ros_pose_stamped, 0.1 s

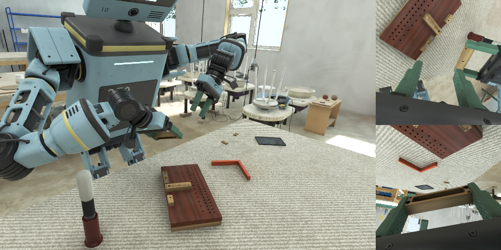R 368 -29 981, -1 74 -67, -91 -27 -30, 91. L 381 108 1045, 0 -57 -82, 0 -82 57, 51. Base. Camera 909 -492 1303, -64 67 -37, 71 70 4
right_pose: {position: {x: 0.3681, y: -0.0293, z: 0.9807}, orientation: {x: -0.766, y: 0.497, z: 0.225, w: 0.340}}
right_gripper: {position: 0.0910}
left_pose: {position: {x: 0.3814, y: 0.1080, z: 1.0449}, orientation: {x: 0.954, y: 0.001, z: -0.001, w: 0.300}}
left_gripper: {position: 0.0506}
base: {forward: 0.0000, left: 0.0000, turn_left: 0.000}

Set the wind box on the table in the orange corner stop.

right_pose: {position: {x: 0.3774, y: 0.0222, z: 0.9859}, orientation: {x: -0.690, y: 0.575, z: 0.281, w: 0.339}}
right_gripper: {position: 0.0810}
left_pose: {position: {x: 0.3813, y: 0.1081, z: 1.0447}, orientation: {x: 0.954, y: 0.002, z: -0.001, w: 0.301}}
